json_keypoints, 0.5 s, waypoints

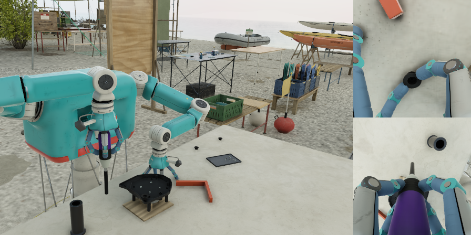R 399 -208 288, 2 0 -100, -80 60 -1, 28, tips 0 -22 120, 20 0 119, 0 19 119, -21 0 120. L 317 135 5, -1 0 -100, 87 -50 -1, 19, tips 0 16 111, 84 0 117, 0 -16 112, -89 0 115. Base. Camera 1049 -732 675, -57 76 -32, 79 61 5
{"right": {"points": [396.9, -208.7, 407.5, 418.2, -222.8, 287.9, 380.1, -194.0, 287.2], "thumb": [0.0, -21.9, 120.1], "index": [20.4, 0.0, 119.4], "middle": [0.0, 19.2, 119.4], "ring": [-20.7, 0.0, 119.6]}, "left": {"points": [317.7, 135.2, 125.4, 333.8, 125.1, 5.3, 299.7, 144.9, 5.5], "thumb": [0.0, 16.5, 111.0], "index": [84.1, 0.0, 117.3], "middle": [0.0, -16.4, 111.6], "ring": [-89.0, 0.0, 114.7]}, "base": [0.0, 0.0, 0.000]}

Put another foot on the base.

{"right": {"points": [396.7, -208.5, 408.5, 412.1, -218.2, 288.8, 386.0, -198.4, 288.3], "thumb": [-1.0, 2.1, 105.1], "index": [-13.6, -2.0, 93.3], "middle": [-4.0, -11.8, 97.3], "ring": [15.3, -2.0, 92.6]}, "left": {"points": [320.1, 114.7, 235.1, 329.1, 108.4, 115.0, 309.1, 120.1, 115.1], "thumb": [0.0, 13.0, 109.2], "index": [83.1, 0.0, 118.1], "middle": [0.0, -10.7, 108.6], "ring": [-89.5, 0.0, 114.6]}}
